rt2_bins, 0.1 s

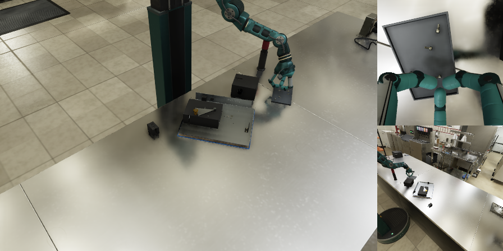R 557 156 24, 0 0 -100, -98 18 0, 10, tips 0 -14 135, 11 7 135, -12 7 135. Base. Camera 1154 -1002 932, -54 48 -69, 67 74 0

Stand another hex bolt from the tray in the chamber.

0 128 128 124 128 128 130 241 128 128 128 128 128 128 128 128 128 128 128 128
